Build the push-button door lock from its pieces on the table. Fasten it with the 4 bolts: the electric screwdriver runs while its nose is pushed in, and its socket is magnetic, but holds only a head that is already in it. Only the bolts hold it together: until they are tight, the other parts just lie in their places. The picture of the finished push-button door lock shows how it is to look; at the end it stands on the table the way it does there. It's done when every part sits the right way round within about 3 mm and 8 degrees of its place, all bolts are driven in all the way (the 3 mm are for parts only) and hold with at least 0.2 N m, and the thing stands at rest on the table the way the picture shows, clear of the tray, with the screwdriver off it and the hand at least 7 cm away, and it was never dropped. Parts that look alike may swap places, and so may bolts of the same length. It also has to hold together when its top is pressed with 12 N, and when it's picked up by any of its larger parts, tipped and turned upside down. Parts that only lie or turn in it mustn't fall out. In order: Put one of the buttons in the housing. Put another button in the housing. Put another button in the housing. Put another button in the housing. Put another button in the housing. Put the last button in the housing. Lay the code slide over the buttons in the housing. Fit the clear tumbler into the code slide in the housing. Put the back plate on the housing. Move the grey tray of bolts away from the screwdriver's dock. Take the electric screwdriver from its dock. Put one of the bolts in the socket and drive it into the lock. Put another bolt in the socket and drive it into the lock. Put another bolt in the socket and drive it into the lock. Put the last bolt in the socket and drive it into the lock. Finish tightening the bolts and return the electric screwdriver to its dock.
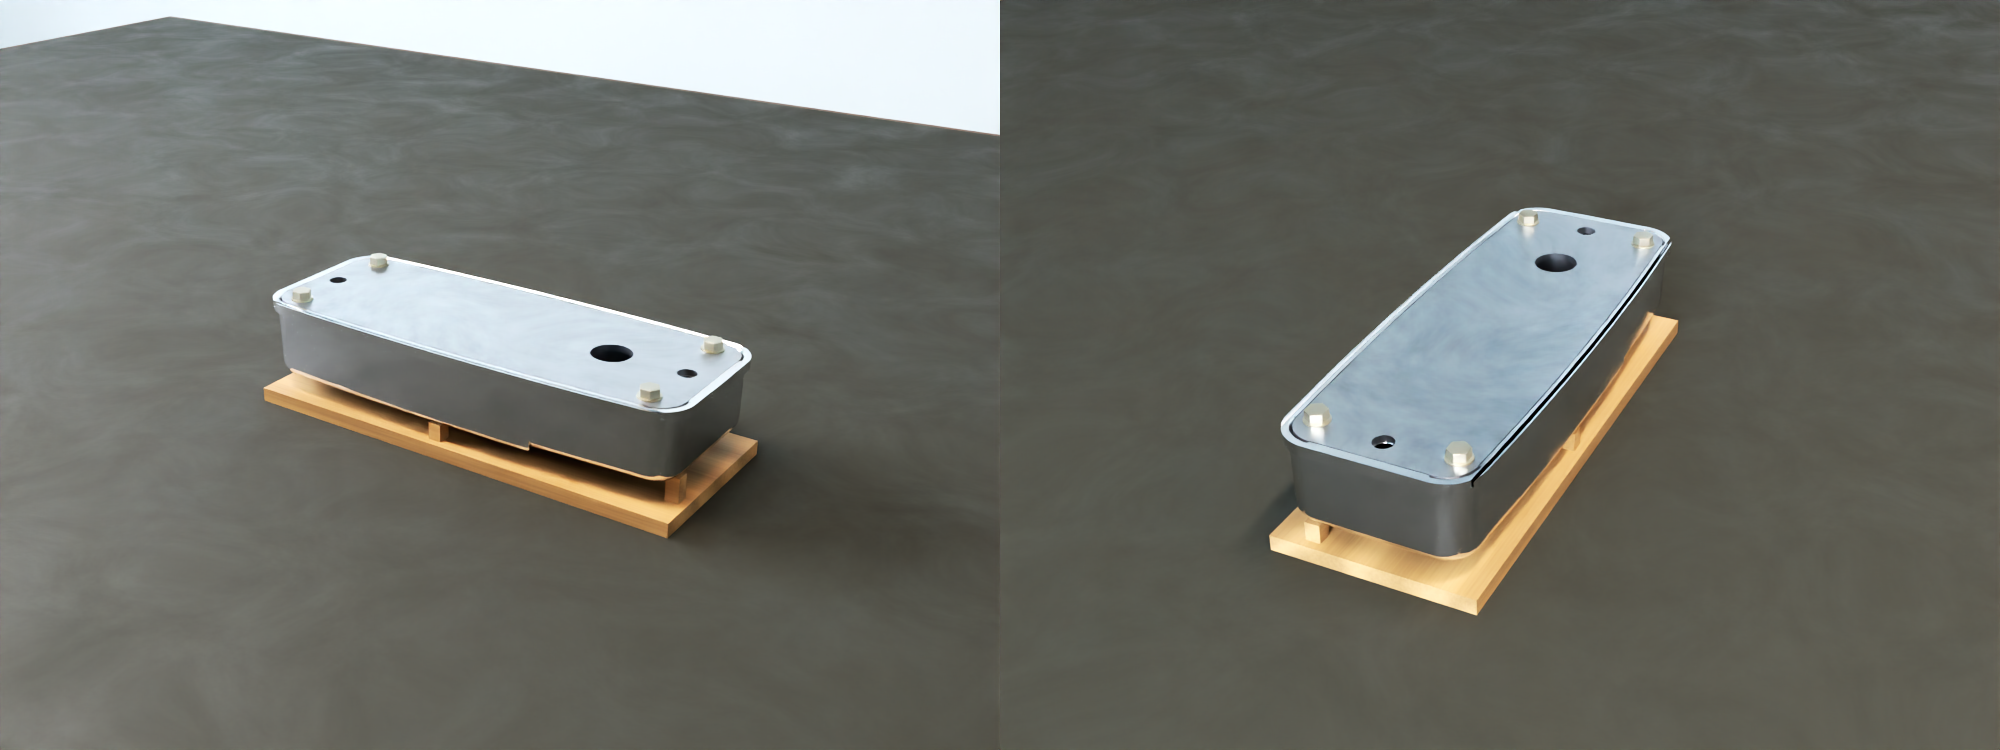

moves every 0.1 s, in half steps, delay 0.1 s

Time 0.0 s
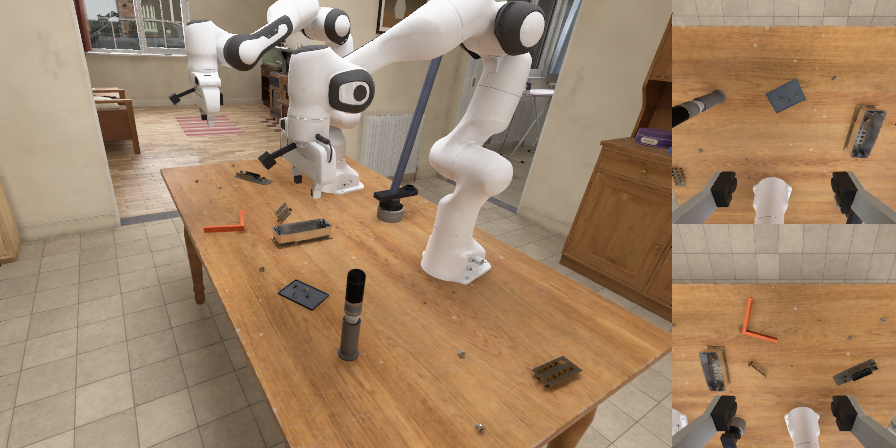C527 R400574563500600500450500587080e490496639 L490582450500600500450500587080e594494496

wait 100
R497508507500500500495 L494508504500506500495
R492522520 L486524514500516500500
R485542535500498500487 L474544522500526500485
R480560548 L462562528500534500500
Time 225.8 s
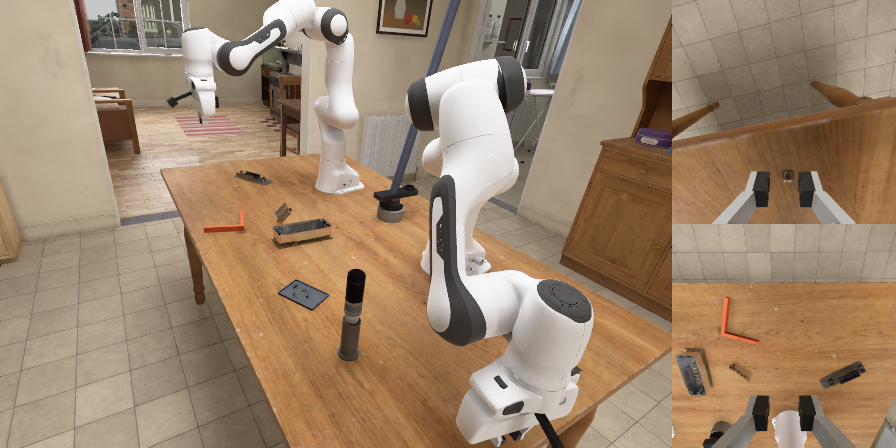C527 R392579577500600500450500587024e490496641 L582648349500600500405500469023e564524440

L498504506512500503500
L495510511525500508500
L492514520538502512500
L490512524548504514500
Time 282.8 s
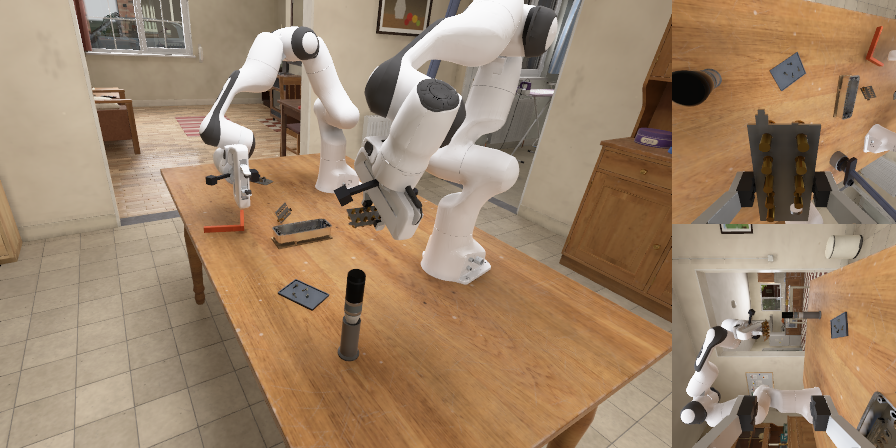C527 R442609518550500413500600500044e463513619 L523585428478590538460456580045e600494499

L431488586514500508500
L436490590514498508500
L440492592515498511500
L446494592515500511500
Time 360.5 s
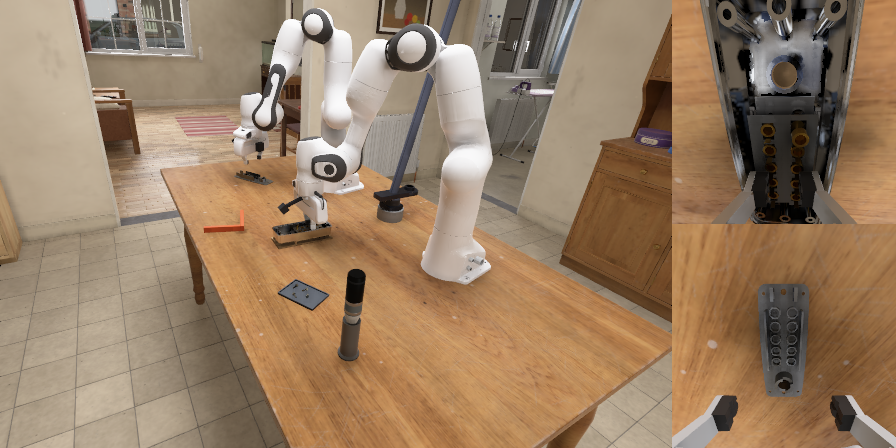C527 R416638663500600500547500588078e484496654 L489648532504600493456508589025e554507514

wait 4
L502504496
hold
hold
Le487500473
hold
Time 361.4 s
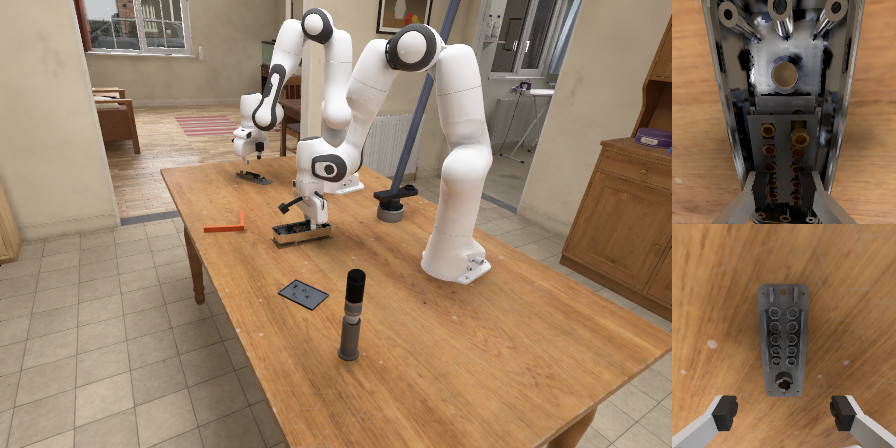C527 R416638663500600500547500588078e484496654 L489648532504600493456508589025e554507514

hold
hold
L501504498
hold
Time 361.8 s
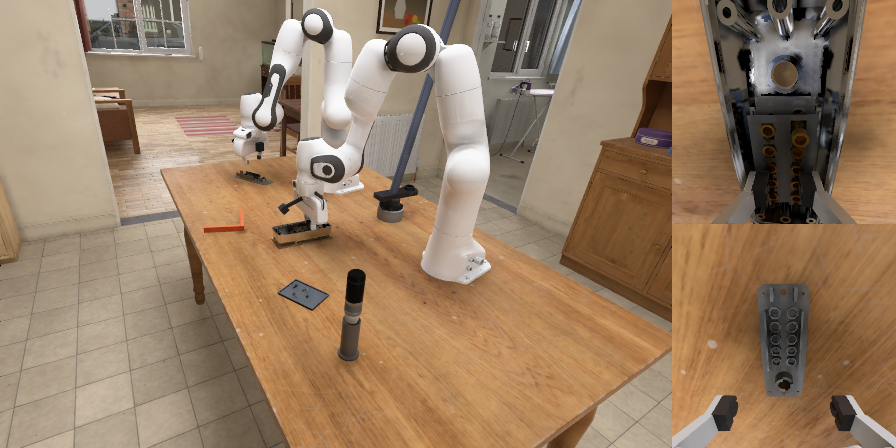C527 R416638663500600500547500588078e484496654 L489649532504600493456508589025e553507511

hold
L500502500
L501504498498498499500
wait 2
L503504497500498500500
hold
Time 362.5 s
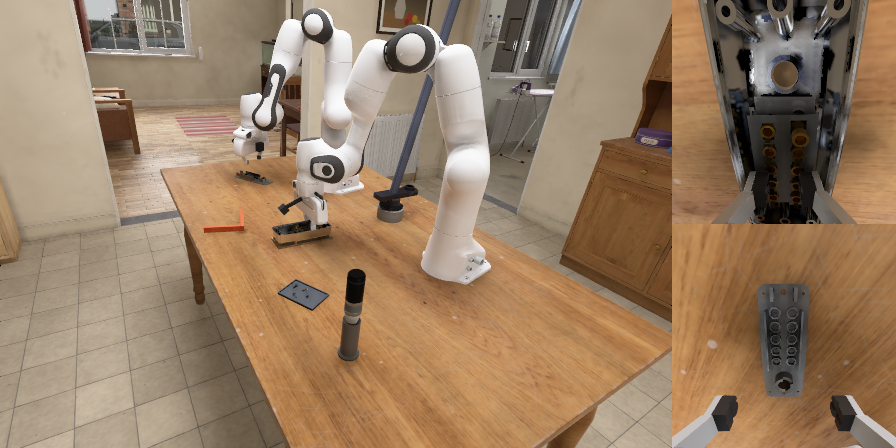C527 R416638663500600500547500588078e484496654 L489649532504600492455509589025e553508511

L504502495
hold
L502504494
L503506493
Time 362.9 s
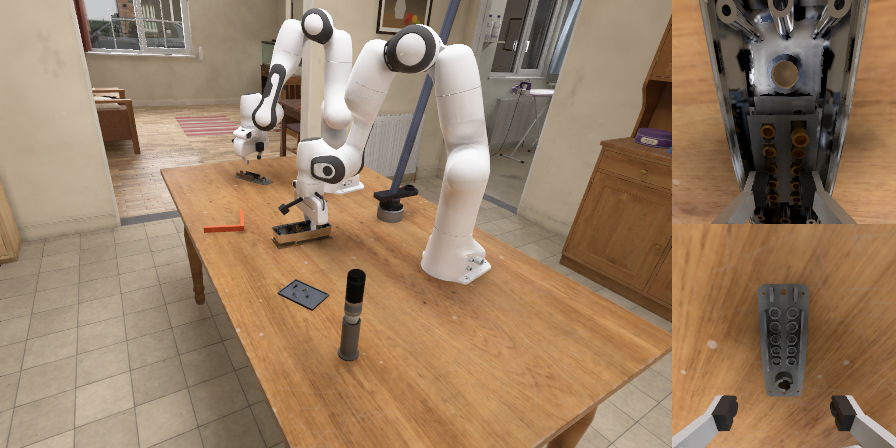C527 R416638663500600500547500588078e484496654 L489649532503600493455508589025e553507511

hold
L502504494
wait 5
L502504494499498497506
L500504494497498497500
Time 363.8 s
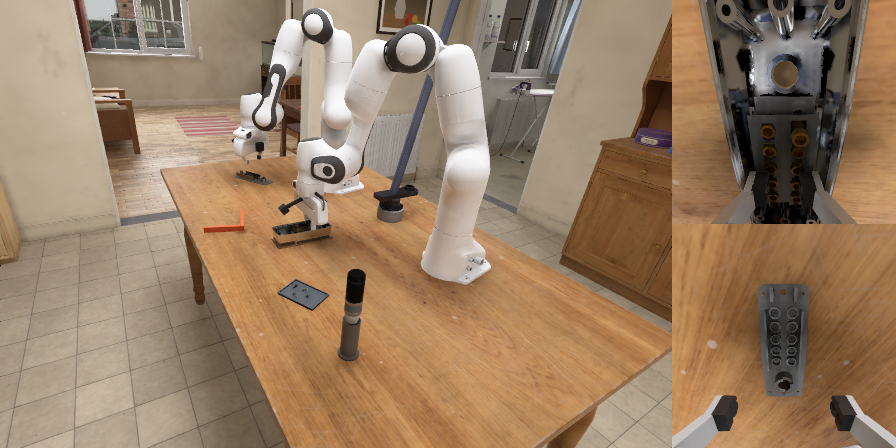C527 R416638663500600500547500588078e484496654 L489649532503600493455508589025e553507511

L500504494495498496500
L500504494499498497500
L500504494502498501500
L502504494504498502500
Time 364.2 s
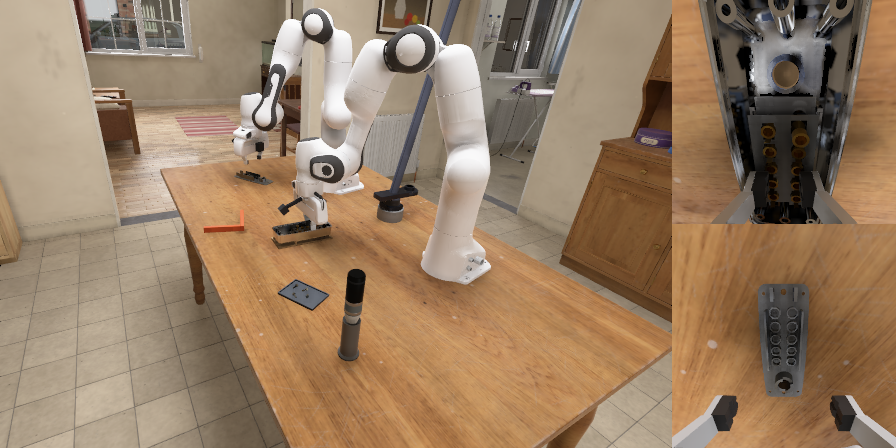C527 R416638663500600500547500588078e484496654 L489649532505600493455508589025e552508511

L502504494504498502500
hold
L502504494500498500500
hold
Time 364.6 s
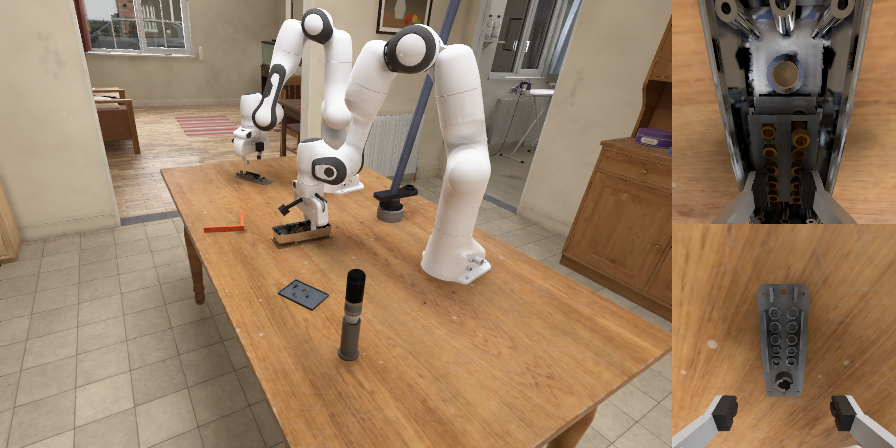C527 R416638663500600500547500588078e484496654 L489649532503600496455505589025e552507510

hold
L502502496498498499514
L502502496498498499506
hold
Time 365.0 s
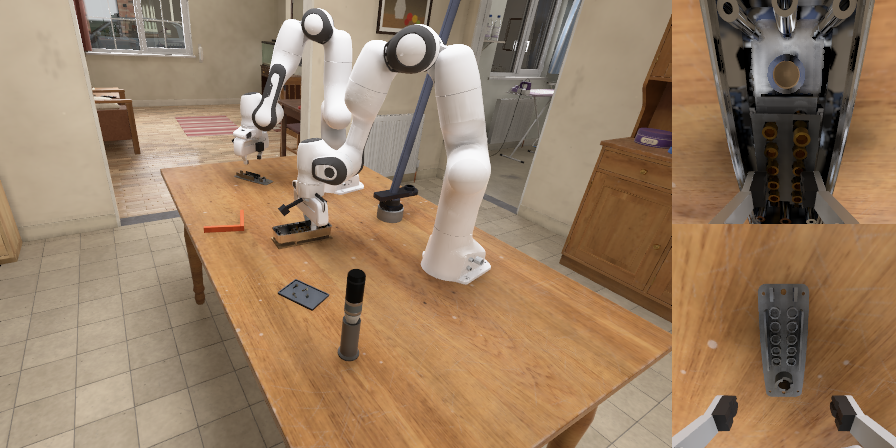C527 R416638663500600500547500588078e484496654 L489649532503600496454505589035e552507510

L502504496
hold
hold
L501500498
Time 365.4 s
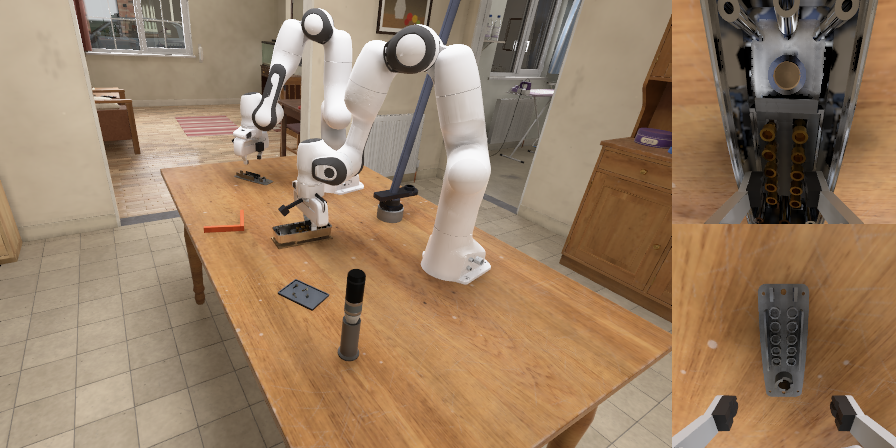C527 R416638663500600500547500588078e484496654 L489649532503600496454505589032e552507510

L502492496
L502482496
L499476497
L499476497
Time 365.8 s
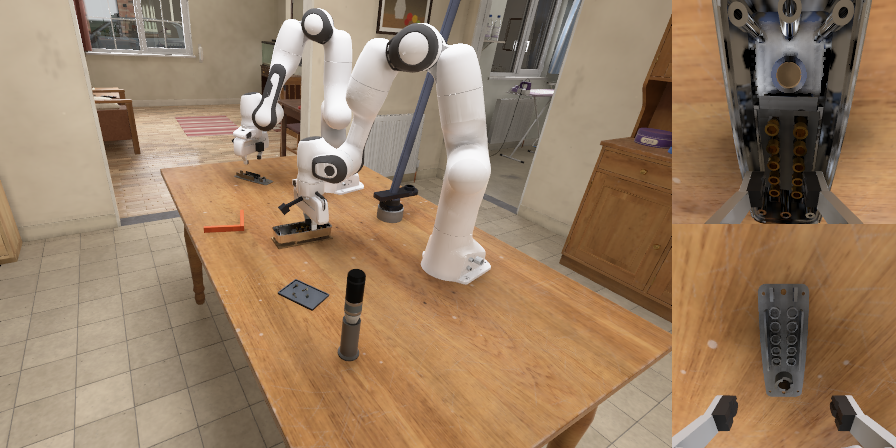C527 R416638663500600500547500588078e484496654 L490647531503600496454505589031e554507509

L500484500
hold
hold
hold
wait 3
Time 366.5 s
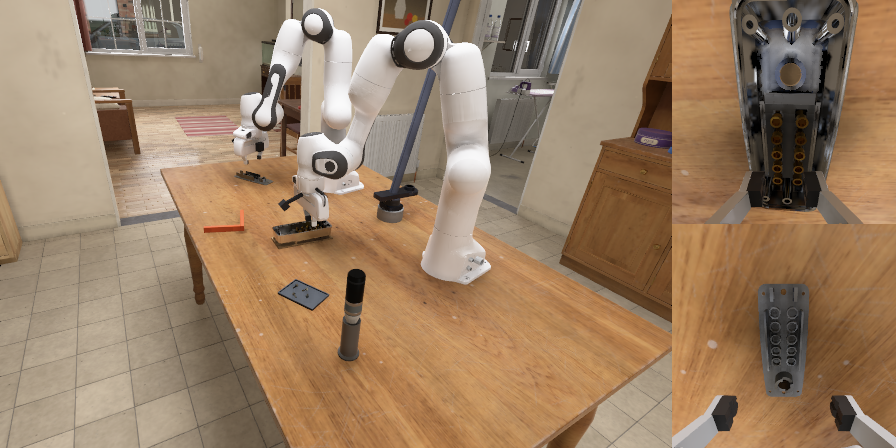C527 R416638663500600500547500588078e484496654 L489644531503600496454505589031e556505508

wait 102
R500508500500500500495
R497524501
R497538501500500500490
R497544503
R497544503500500500495
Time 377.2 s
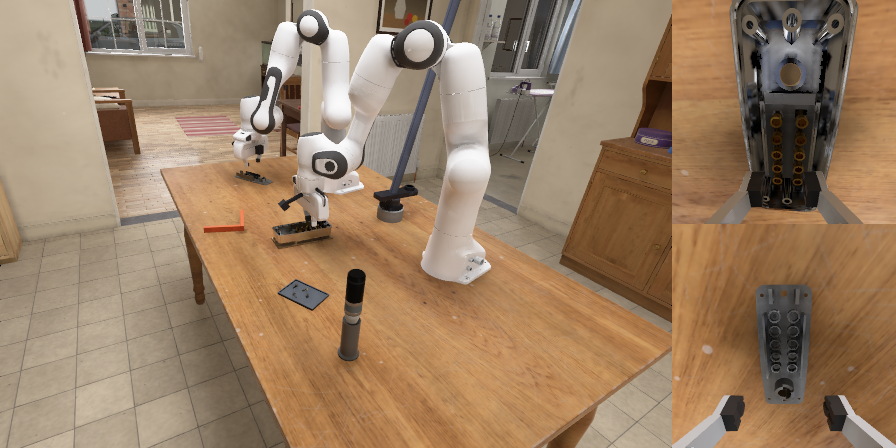C527 R415642663500600500547500588066e478498652 L489644531503600496454505589031e556505508

R497544501
R497542501
R501540503501500503500
R502530501
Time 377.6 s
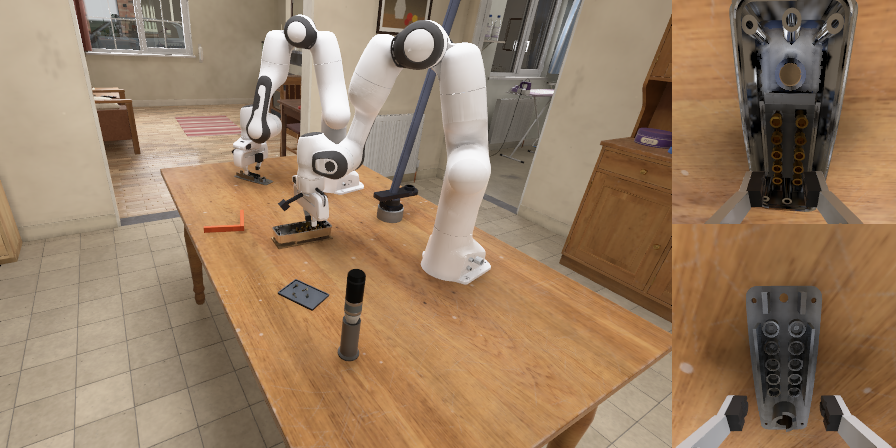C527 R415651663501600500547500588061e467503652 L489644531503600496454505589031e556505508

R500516500
R498504499
hold
hold
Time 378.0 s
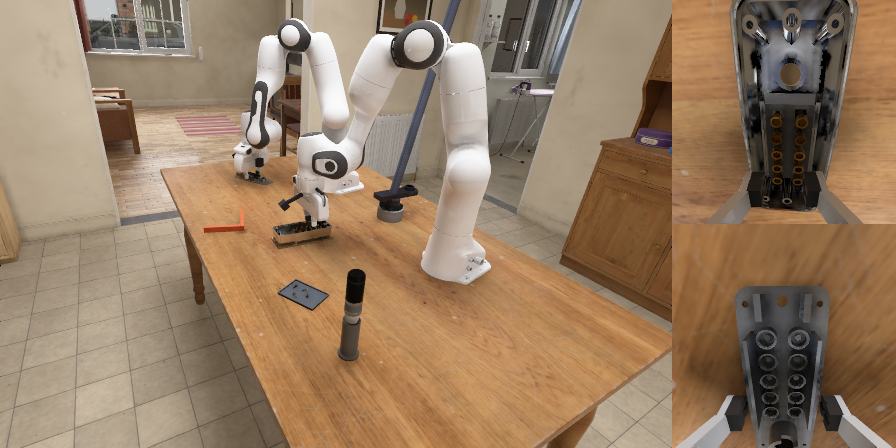C527 R415655663499600500547500588061e462506652 L489644531503600496454505589031e556505508

R500500500500500500460
R500500500500500500460
R500500500500500500460
R500500500500500500460
R502500501500500500490
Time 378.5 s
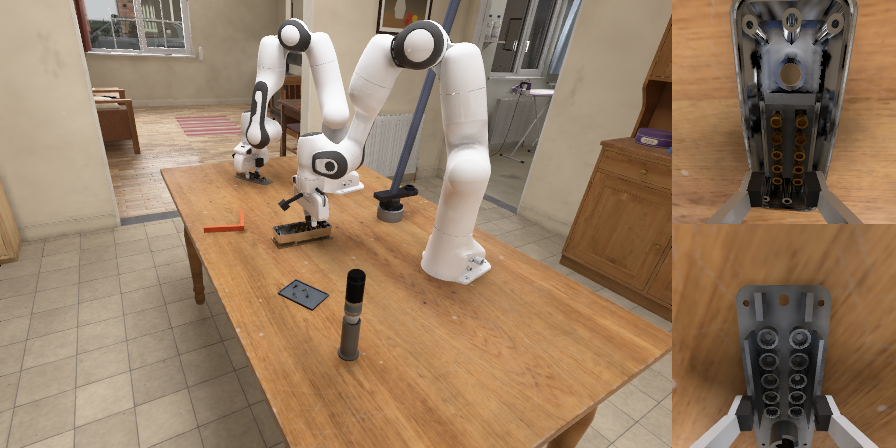C527 R415655663499600500547500588047e462506652 L489644531503600496454505589031e556505508

R500500500500500500490
R500500500500500500490
hold
hold
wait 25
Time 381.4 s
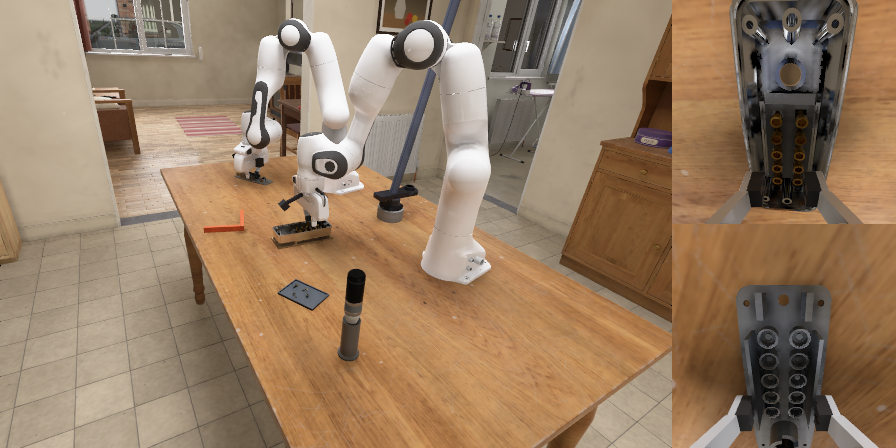C527 R415655663499600500547500588046e462506652 L489644531503600496454505589031e556505508

hold
hold
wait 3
R500496500 L498496499502500501504
R498484499498500499500 L494482493504500502500
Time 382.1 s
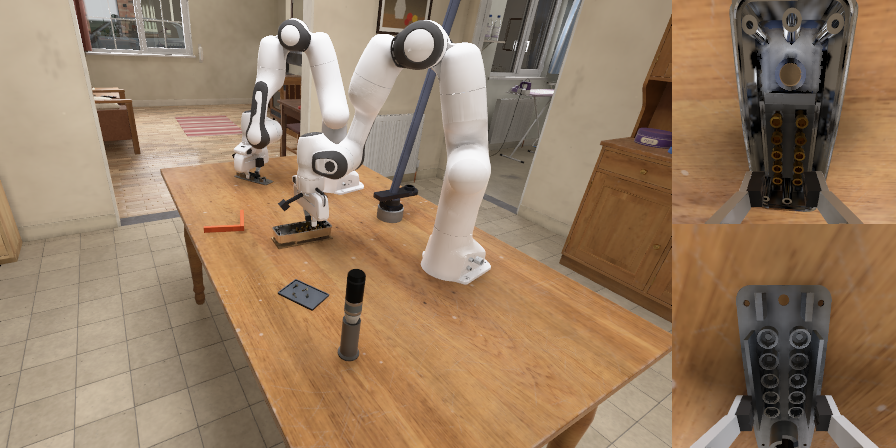C527 R415655663499600500547500588046e462506652 L489644531503600496454505589031e556505508

R492468494496498498500 L488466486508500506515
R480450485496496498500 L478452476516500509500
R472444473495496496500 L468444463523500512511
R465442455492494494500 L455442451532498518500
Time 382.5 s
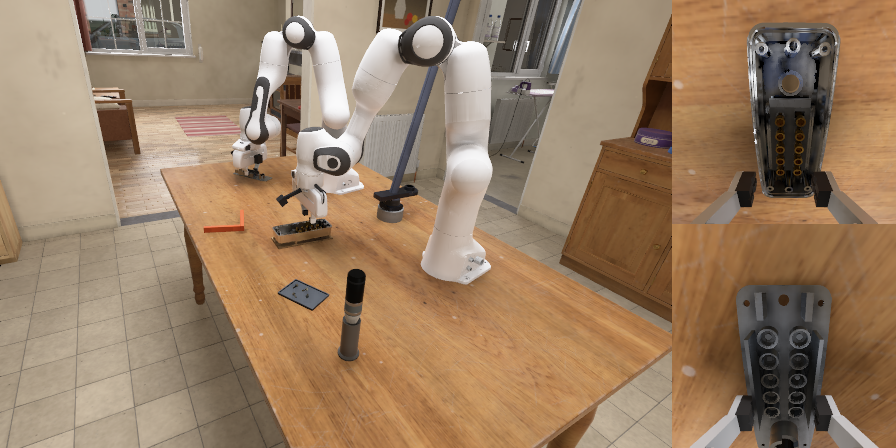C527 R413650662500600498546501589046e468503652 L487638528499600502454498589046e561502505

R466446440487492495500 L447444445537498520511
R475448429487490495500 L446450443539498521500
R490454424487490495500 L446454443541498521508
R501456416487490495500 L444456442546498526500
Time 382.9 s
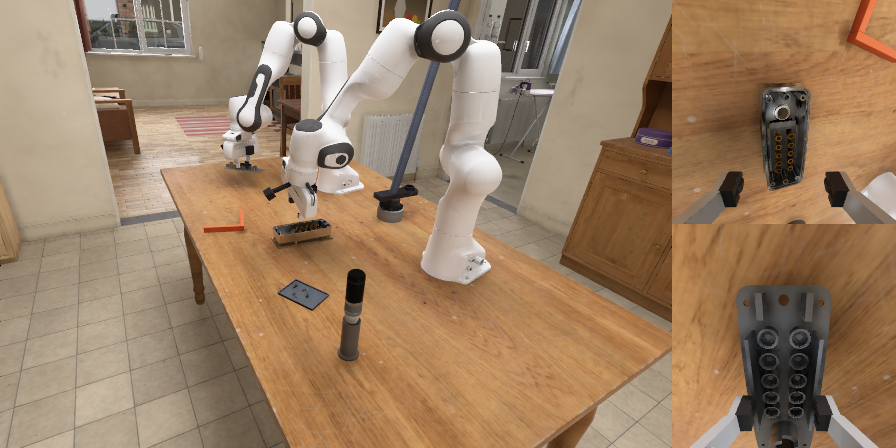C527 R407639650504600491541506591046e477499650 L476626517485595527456469584068e566499498

R507458410485490494500 L441456445551498528503
R516458405485490494500 L440458451557498530500
R522462401483490493500 L443460459562498532500
R527462403483490493500 L450466470564498533500e464524440
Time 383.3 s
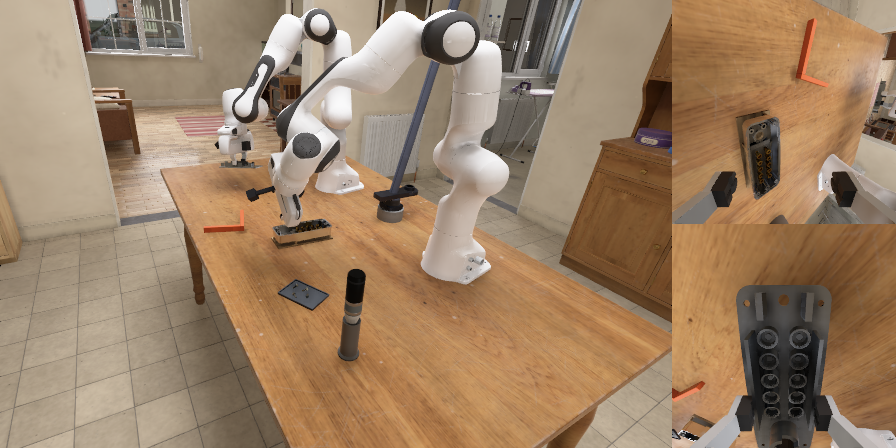C527 R408630631510598482535514593046e484496648 L464617506467574559465433565079e564500491

R530462406483490493500 L455472479566498534500
R535462406481488494500 L462478493562498532500
R537466405479488493500 L469484502557498530500
R539468406479488493500 L474490515546500524500
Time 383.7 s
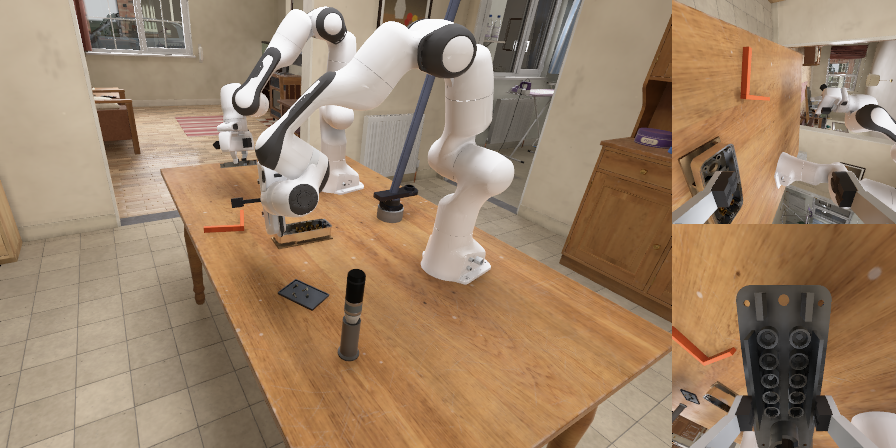C527 R415623611516595471528524593046e491495646 L454611501453531583486405527079e555506479

R541470407477488493500 L480496522534500516500
R540472404474486494500 L484498528520500508500
R535474400474486496500 L488502523510500502500
R530476398474486496500 L494502515
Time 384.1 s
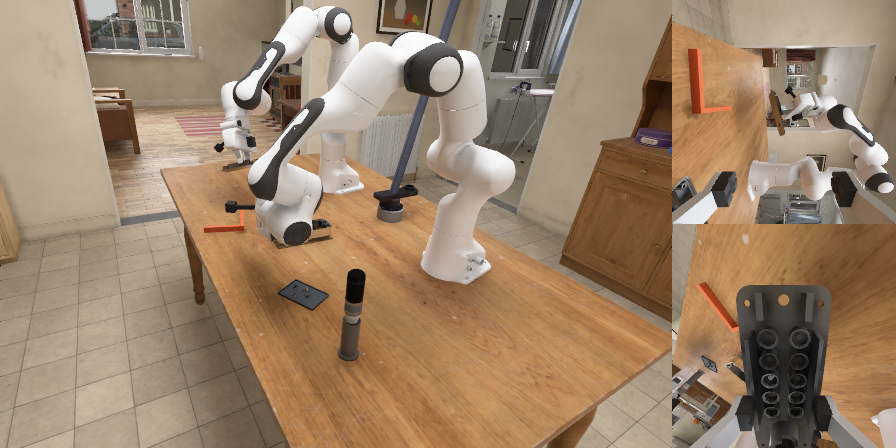C527 R424617590523588458521537590046e495495645 L449609505450502587499400502079e548513472

R524478395472486495500
R521482394470486494500 L499500502
R520484396467486495500
R517484397463486495500
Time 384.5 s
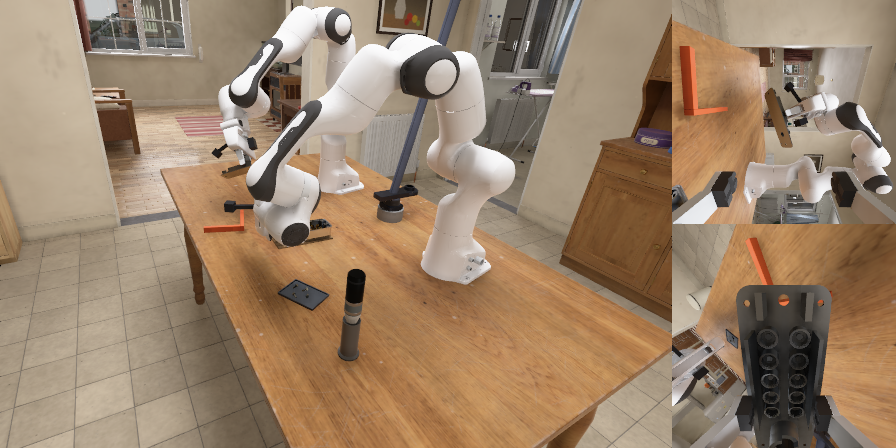C527 R429612568531577445513554583046e491496640 L448609507450501587499400500079e547514472

R517486397460486496500
R518490399456486497500
R518492399451486497500
R517496401444488498500
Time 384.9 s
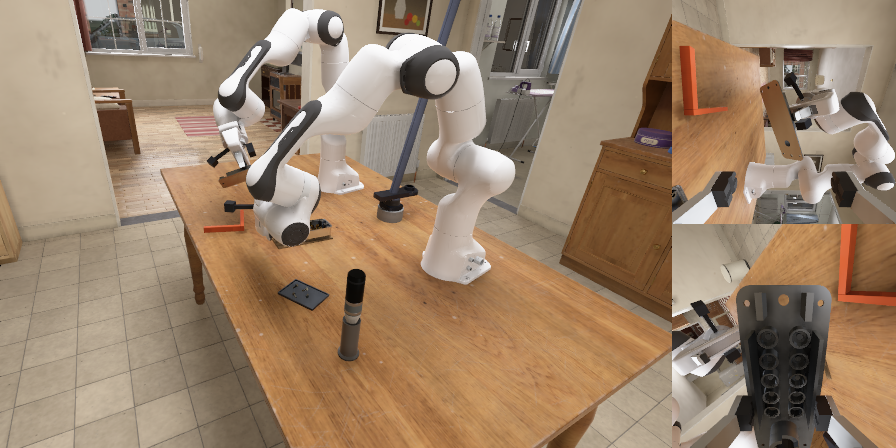C527 R434609546540558429506575566046e483499634 L448609507450501587499400501079e547514472

R518498406439490501500
R519500417437492500500
R518502430439494501500e425552471
R517502444450496501500
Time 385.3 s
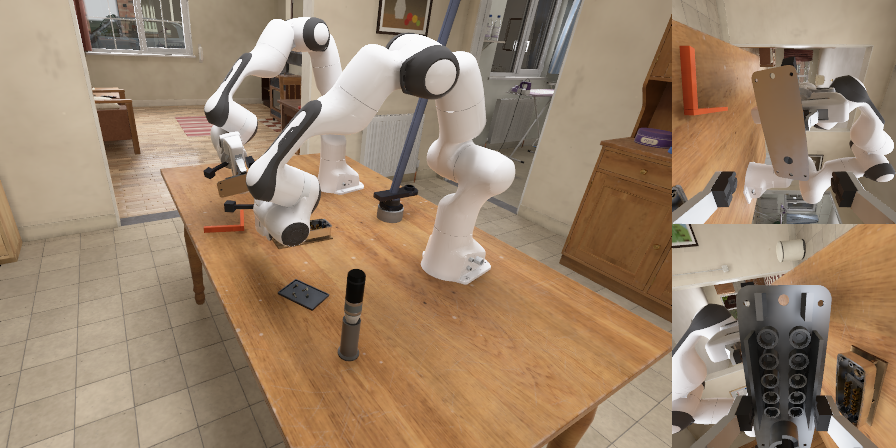C527 R438609527547530417501594534046e470507625 L448609507450501587499400501079e547514472

R517500455463498500500
R516498466478500500500
R513500475
R509500484498500499500
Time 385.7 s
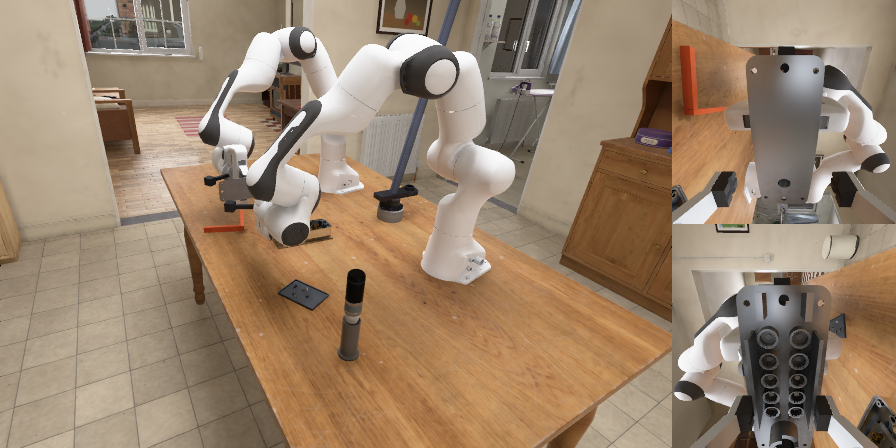C527 R442609515550501413499600501046e460515621 L448609507450501587499400501079e547514472

hold
hold
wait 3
R500498500498500499500
hold
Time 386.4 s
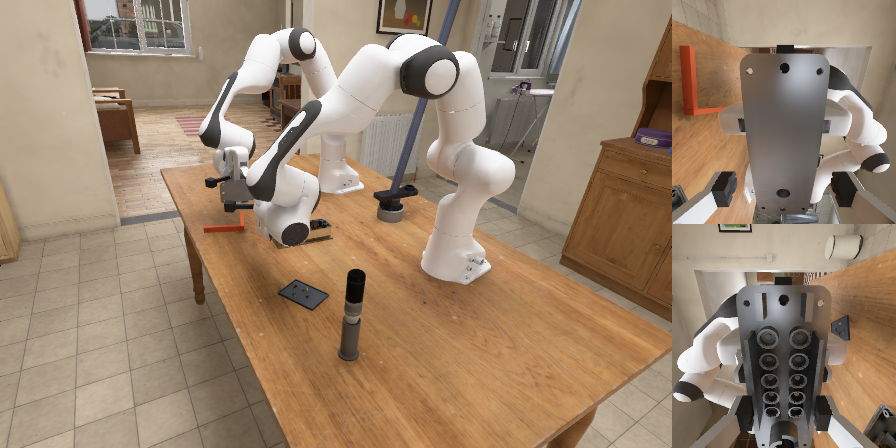C527 R443609513550501413499600500046e460515620 L448609507450501587499400501079e547514472

hold
hold
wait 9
L497500507499498502500
L492500514501498503500
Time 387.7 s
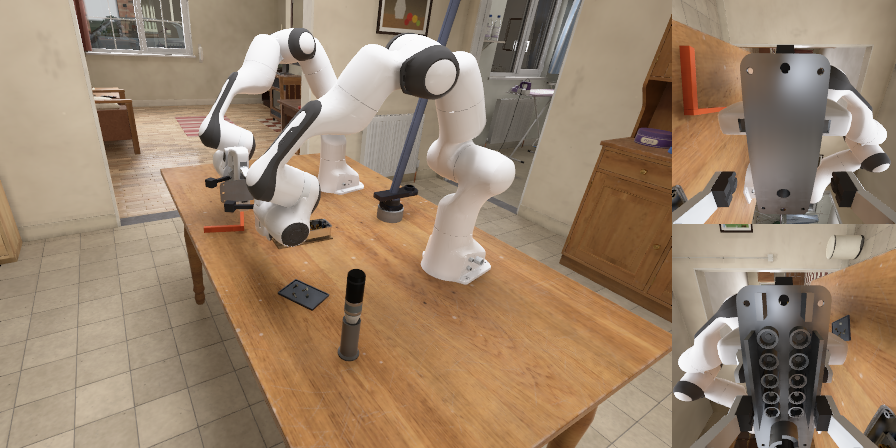C527 R443609513550500413500600500046e460515620 L448609507450501587499400501079e547514472

L490500520
L491500516501498503500
L492500514
L493502512
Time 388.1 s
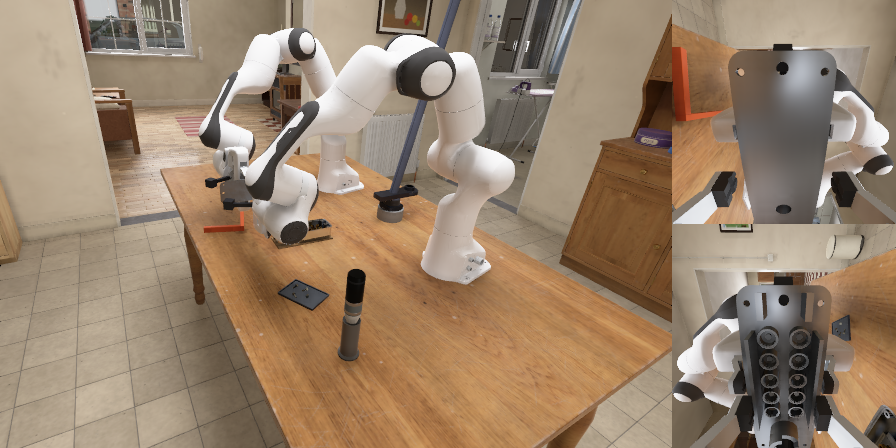C527 R443609513550500413500600500046e460515620 L446609511449499586501400500079e546515472

hold
L498500504
hold
hold
L501500498500500500460
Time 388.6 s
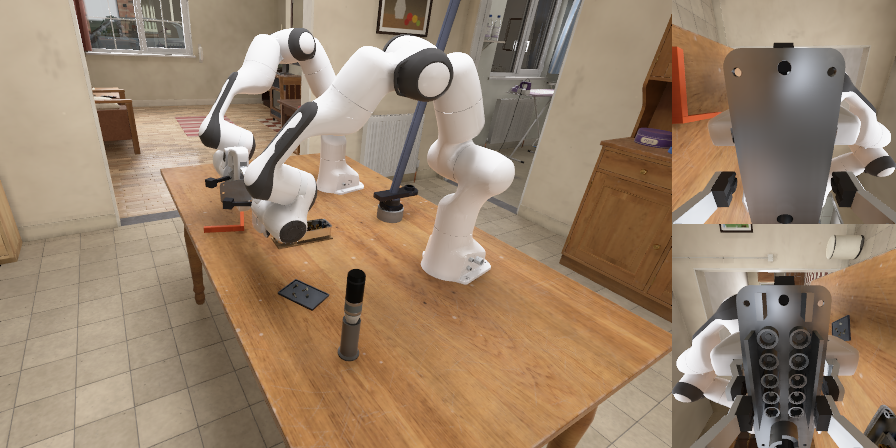C527 R443609513550500413500600500046e460515620 L445609512449499586501400500079e545515473

L501500498500500500460
L498500499500500500460
L500500500500500500460
R500498500 L500500500500500500490
L500500500500500500490
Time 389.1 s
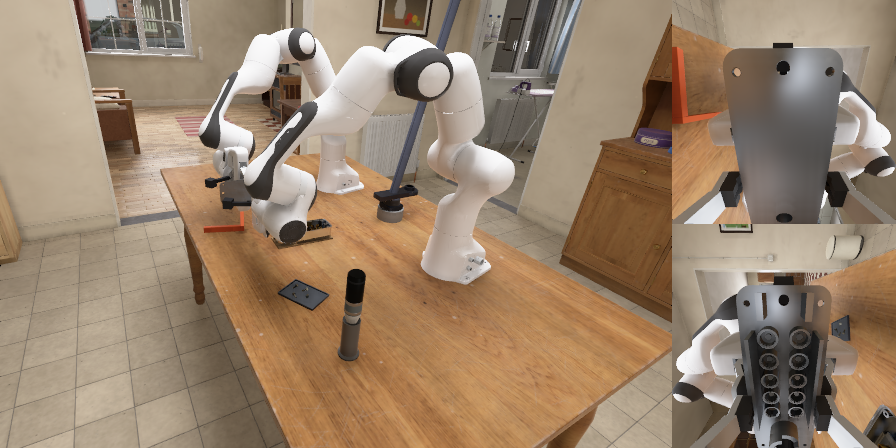C527 R443609513550500413500600500046e460516620 L445609512449499586501400500068e545515473

L500500500500500500490
L500500500
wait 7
R500500500500500500514
R500500500500500500510
hold
hold
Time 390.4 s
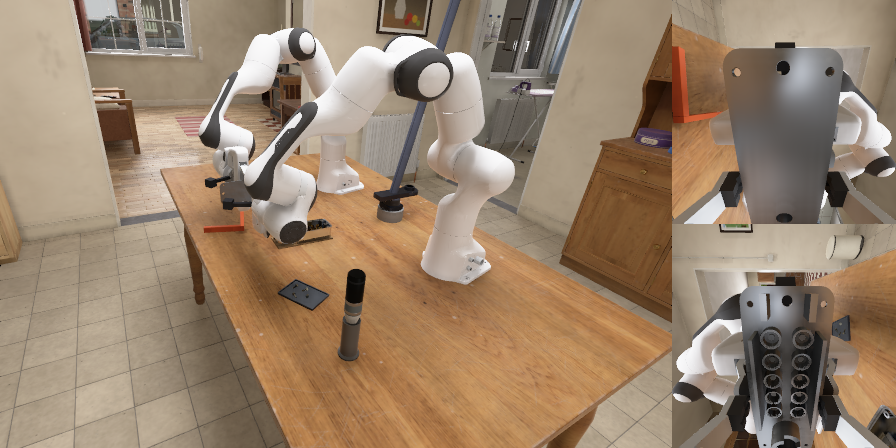C527 R443609513550500413500600500058e460515620 L445609512449500586501400500068e545515473

hold
hold
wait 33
R495500507 L506498492
R489500517504500502496 L513500479497500501500
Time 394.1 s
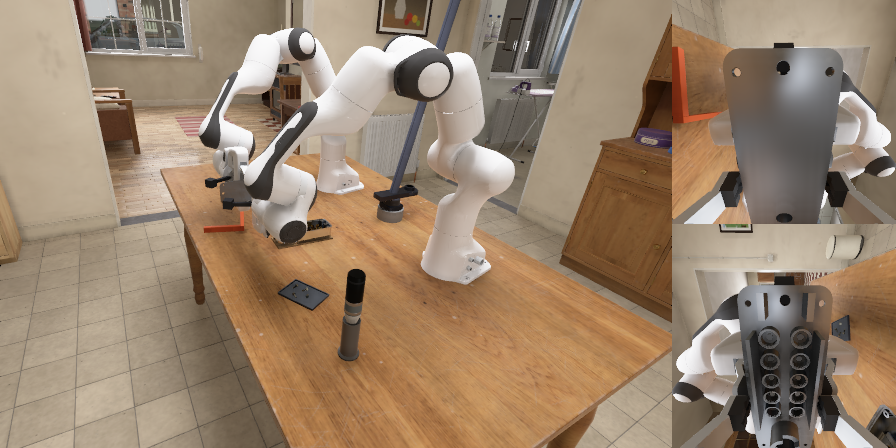C527 R443609513550500413500600500056e460516620 L445609512449499586501400500068e545515473

R479500530512500507500 L521504470488500508500
R473502543521500513488 L530506469479502515500
R464502556535500519500 L539514475467504523500
R455504566548500526493 L542520483453506530500
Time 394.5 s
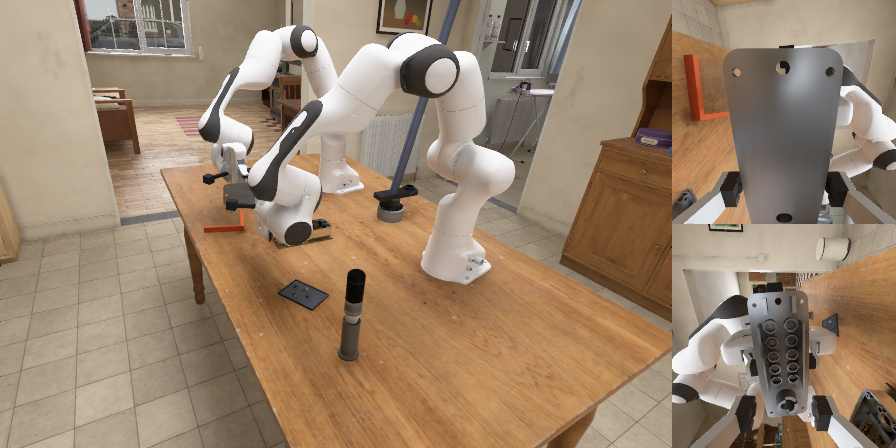C527 R439609519549510414495600508044e463512623 L450610507449504586507401509068e548513473

R447502571554500531500 L542524494446510536500
R439506579558500533493 L539526505441514538500
R433504583557498535500 L538528514439518537500
R429504583555498534495 L537526515440520536500
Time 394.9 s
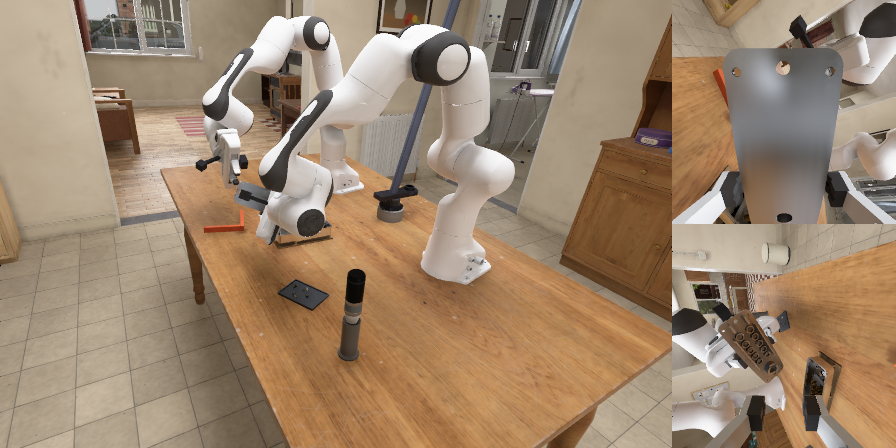C527 R428610535543550425476587544030e473504628 L459615504451524584533416543068e553508477

R430504584554500531500 L537526515442524536500
R431502586552500530500 L535528515442528534500
R430502586550500530500 L533526514443532533500
R429502581550500530500 L533522514444536531500
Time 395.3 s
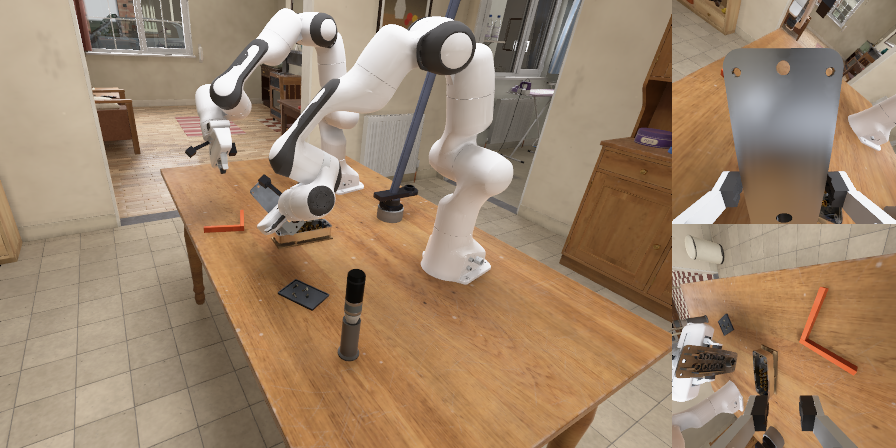C527 R413611553528583451459556572025e479500632 L466622507456547576562454564068e558503484

R433502578549500527500 L531522515445540529500
R434502576548500526503 L528522516445542527500
R444504568540498523500 L527524513447544523500
R459504552533498520500 L527522513448548522500
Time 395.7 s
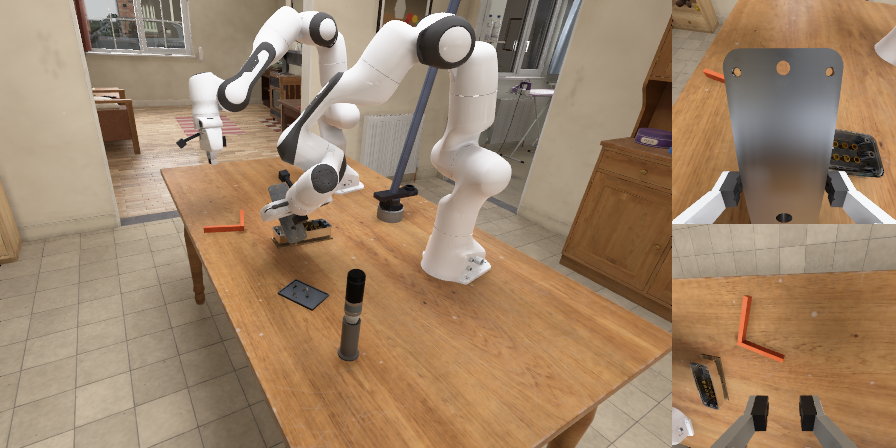C527 R399611570509598484451519585026e479500634 L473627510463567564585496552068e561501490

R474504532521500513495 L528520512451550519500
L526518511452554517500
L526518511454556516500
R501500498502500501500 L525518513456558512500
